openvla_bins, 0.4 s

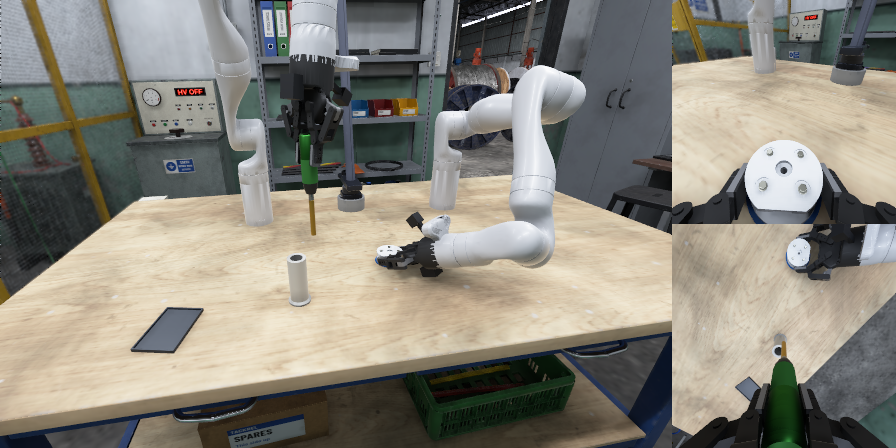R -49 -130 559, -7 95 31, 74 26 -62, 29. L 144 80 796, -63 14 77, 71 -30 63, 65. Camera 415, -2 -91 -40

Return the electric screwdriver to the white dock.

103 144 120 127 153 140 0 128 128 128 128 128 128 178
